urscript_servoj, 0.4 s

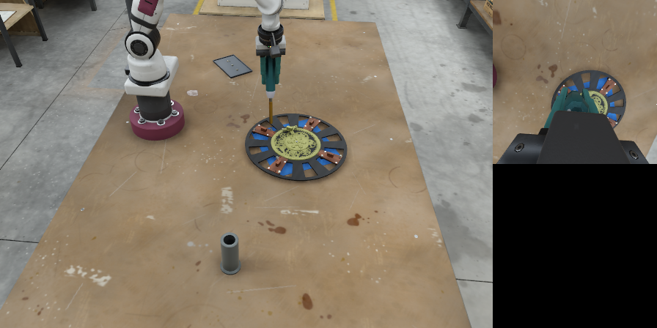R joints -2 17 114 -5 54 -115, 355 42 924, 3 12 -99, 99 10 5, 28. Camera 385 -996 1563, -7 72 -69, 100 10 0
servoj([-0.0377, 0.3005, 1.9937, -0.0866, 0.9505, -2.0025])
rq_move(166)

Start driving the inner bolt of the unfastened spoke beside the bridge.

servoj([-0.1168, 0.2952, 2.0139, -0.1707, 0.9107, -1.8937])
rq_move(255)
